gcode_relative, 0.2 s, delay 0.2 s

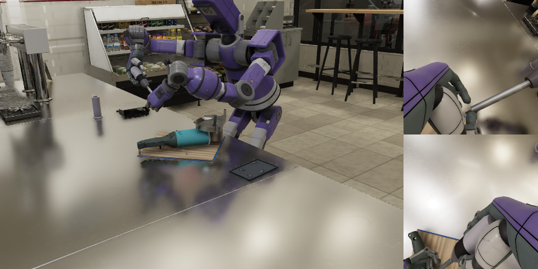R 551 -161 246, 20 81 -55, 28 -58 -76, 29, tips 15 24 124, 24 68 126, 5 68 125, -10 43 55. L 572 -38 156, -60 -52 -60, -80 42 43, 7, tips 17 -31 107, 18 -63 108, 6 -43 74, -10 -40 66. Base. Camera 1630 1075 572, -72 -60 -34, -63 77 -2

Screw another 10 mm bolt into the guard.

T1 G91 G1 X-1.1 Y-5.1 Z3.1 A0.0 B0.0 C0.0 S14.0
T2 G91 G1 X4.1 Y3.9 Z3.4 A0.0 B0.0 C0.0 S7.5
